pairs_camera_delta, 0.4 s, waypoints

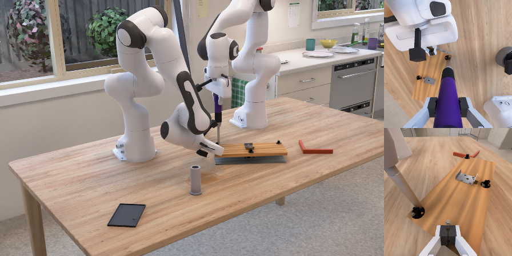R 107 86 1962, 77 28 57, 51 26 -82, 2. L 113 -119 1968, 2 95 32, -36 -29 89, 30. Camera 768, -2 -95 -31

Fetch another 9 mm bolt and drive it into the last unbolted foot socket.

R: position x=+0 y=+3 z=+1 rotation rx=-0.1 ry=+0.0 rz=+0.3 grip=-2 | L: position x=+0 y=-2 z=+0 rotation rx=+0.0 ry=-1.4 rz=-0.5 grip=-30
